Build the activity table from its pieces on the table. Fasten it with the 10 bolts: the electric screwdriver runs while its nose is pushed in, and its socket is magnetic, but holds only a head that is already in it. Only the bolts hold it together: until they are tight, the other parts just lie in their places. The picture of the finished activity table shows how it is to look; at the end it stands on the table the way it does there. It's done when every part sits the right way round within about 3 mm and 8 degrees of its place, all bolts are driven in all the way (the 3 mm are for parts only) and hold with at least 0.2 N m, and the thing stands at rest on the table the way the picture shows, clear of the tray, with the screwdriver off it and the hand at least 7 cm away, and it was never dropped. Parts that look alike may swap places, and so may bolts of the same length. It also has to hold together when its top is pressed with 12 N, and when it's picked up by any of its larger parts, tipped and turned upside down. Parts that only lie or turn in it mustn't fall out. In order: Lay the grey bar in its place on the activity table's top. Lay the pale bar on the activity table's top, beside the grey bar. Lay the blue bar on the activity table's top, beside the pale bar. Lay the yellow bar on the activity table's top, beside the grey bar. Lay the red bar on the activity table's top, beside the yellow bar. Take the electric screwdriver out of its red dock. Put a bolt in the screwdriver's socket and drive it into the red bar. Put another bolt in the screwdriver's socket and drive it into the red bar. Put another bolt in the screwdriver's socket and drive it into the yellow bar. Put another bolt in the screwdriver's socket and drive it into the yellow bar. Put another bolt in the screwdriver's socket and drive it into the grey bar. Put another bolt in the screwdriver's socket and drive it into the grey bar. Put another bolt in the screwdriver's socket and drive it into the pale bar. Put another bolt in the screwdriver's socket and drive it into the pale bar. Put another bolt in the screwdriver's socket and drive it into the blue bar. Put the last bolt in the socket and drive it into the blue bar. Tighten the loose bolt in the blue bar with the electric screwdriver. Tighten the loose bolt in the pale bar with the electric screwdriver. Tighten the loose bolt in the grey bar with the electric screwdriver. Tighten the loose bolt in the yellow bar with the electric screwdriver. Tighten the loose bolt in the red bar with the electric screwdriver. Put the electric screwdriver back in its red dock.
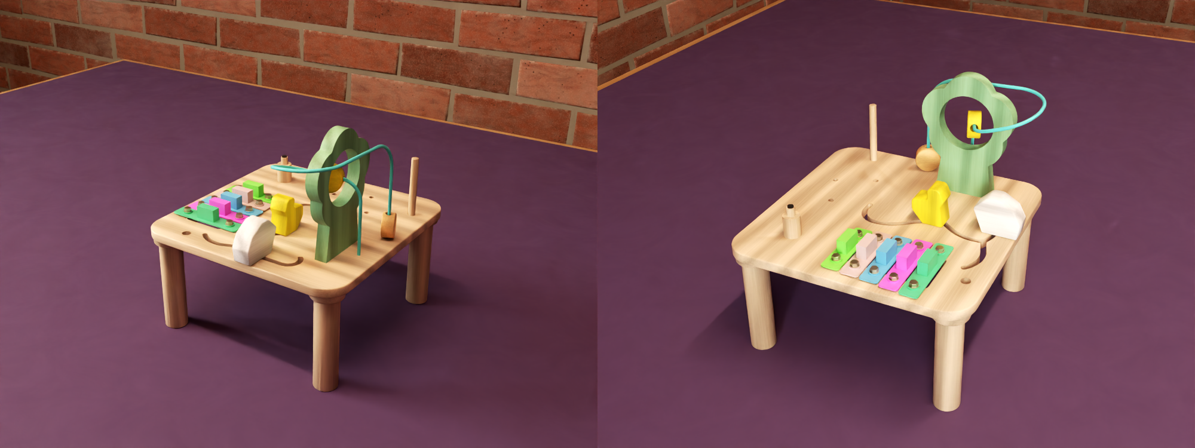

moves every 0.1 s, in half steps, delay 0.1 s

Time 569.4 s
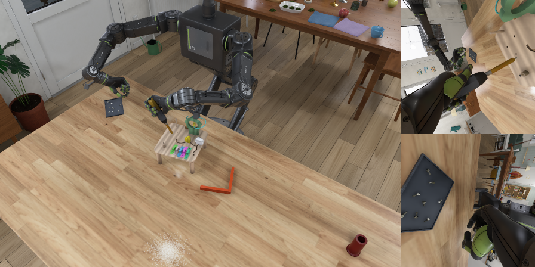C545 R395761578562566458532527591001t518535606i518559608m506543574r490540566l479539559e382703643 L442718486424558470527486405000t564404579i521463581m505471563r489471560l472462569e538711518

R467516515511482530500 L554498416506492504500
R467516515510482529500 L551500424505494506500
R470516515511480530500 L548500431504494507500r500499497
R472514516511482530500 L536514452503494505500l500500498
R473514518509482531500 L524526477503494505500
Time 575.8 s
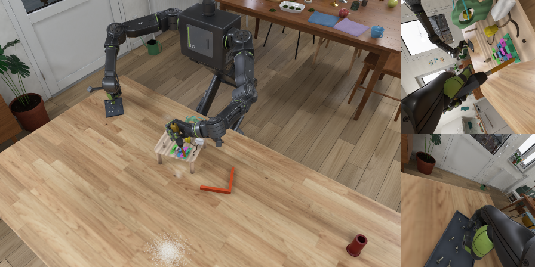C545 R372779590500600500474500597001t518535606i518559608m506543574r490540566l479539559e386698632 L462725462417542464537493407000t564404579i522463580m505471563r489471559l472462569e543713519

L527488518489500522500l500500498
L515492512
Li500501496
hold
hold
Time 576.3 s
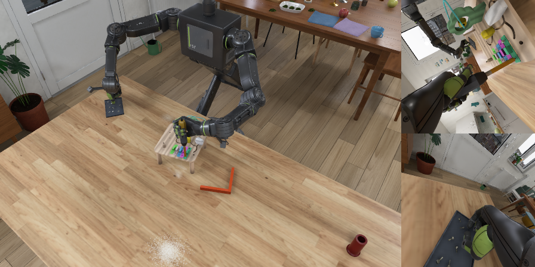C545 R372779590500600500474500597001t518535606i518559608m506543574r490540566l479539559e386698632 L466723465412529461538492408000t565404579i521464580m505471563r489471559l472462568e553721521

L502496504
hold
hold
hold
hold
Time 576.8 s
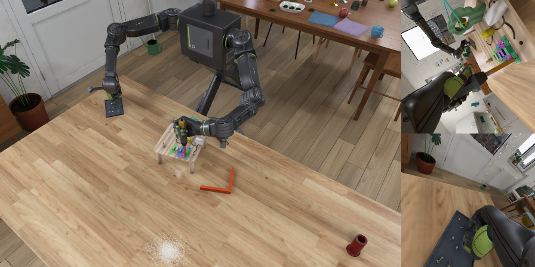C545 R372779590500600500474500597001t518535606i518559608m506543574r490540566l479539559e386698632 L466723465412529462538492408000t565404579i521464580m505471563r489471559l472462568e553721521

hold
hold
hold
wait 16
L499496503
hold
